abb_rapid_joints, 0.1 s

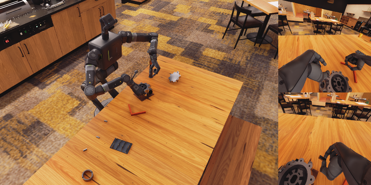R joints 55 49 -60 118 43 -69 89, 487 -127 138, 3 49 -87, 96 -25 -11, 1, tips 18 34 106, 19 56 108, 7 45 63, -10 43 56, -22 42 51. L joints 77 51 -77 116 62 -42 84, 480 45 226, -8 -71 -70, -100 8 3, 9, tips 15 -30 124, 15 -64 125, 6 -43 74, -10 -40 66, -21 -39 59. Torso joints 275. Base. Camera 1228 -1264 1383, -42 61 -67, 83 55 -2
T_ROB_R: MoveAbsJ [55.5,49.2,-59.9,118.2,42.9,-69.2,88.9], vmax, fine, tool0;
T_ROB_R: g_MoveTo 0.9;
T_ROB_R: Set_thumb [17.9,34.5,106.2];
T_ROB_R: Set_index [18.8,55.5,108.0];
T_ROB_R: Set_middle [6.5,45.2,62.6];
T_ROB_R: Set_ring [-10.5,42.6,55.9];
T_ROB_R: Set_little [-21.7,42.0,50.8];
T_ROB_L: MoveAbsJ [76.7,50.7,-77.3,116.4,61.7,-42.3,84.0], vmax, fine, tool0;
T_ROB_L: g_MoveTo 8.7;
T_ROB_L: Set_thumb [15.4,-29.8,124.2];
T_ROB_L: Set_index [15.5,-63.9,125.2];
T_ROB_L: Set_middle [6.1,-43.2,73.9];
T_ROB_L: Set_ring [-9.9,-40.2,65.7];
T_ROB_L: Set_little [-20.9,-39.0,59.2];
Set_torso [275.1];
Set_base [0.0,0.0,0.0];

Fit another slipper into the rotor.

T_ROB_R: MoveAbsJ [56.4,45.0,-60.1,117.9,43.9,-65.5,88.1], vmax, fine, tool0;
T_ROB_R: g_MoveTo 0.4;
T_ROB_R: Set_thumb [17.8,40.3,103.7];
T_ROB_R: Set_index [20.1,48.8,104.1];
T_ROB_R: Set_middle [6.5,45.3,62.6];
T_ROB_R: Set_ring [-10.7,42.8,55.7];
T_ROB_R: Set_little [-21.2,42.0,50.7];
T_ROB_L: MoveAbsJ [74.0,48.9,-76.3,115.1,58.6,-40.7,89.4], vmax, fine, tool0;
T_ROB_L: g_MoveTo 8.6;
T_ROB_L: Set_thumb [15.4,-29.7,124.2];
T_ROB_L: Set_index [15.2,-63.3,125.1];
T_ROB_L: Set_middle [6.5,-43.4,73.4];
T_ROB_L: Set_ring [-9.9,-39.9,65.8];
T_ROB_L: Set_little [-20.9,-39.0,59.3];
Set_torso [274.3];
